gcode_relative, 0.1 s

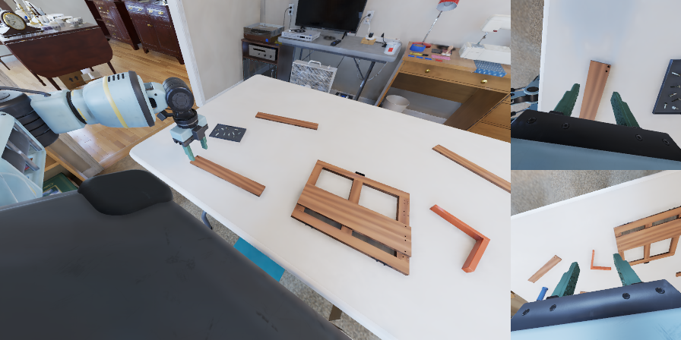R 415 -310 1049, 21 0 -98, 0 100 0, 62. L 441 468 828, 0 0 -100, 100 10 0, 58. Base. Head 35 50. Camera 194 44 1255, 53 37 -77, 57 -82 0

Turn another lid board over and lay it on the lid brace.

T2 G91 G1 X1.1 Y-4.3 Z-9.1
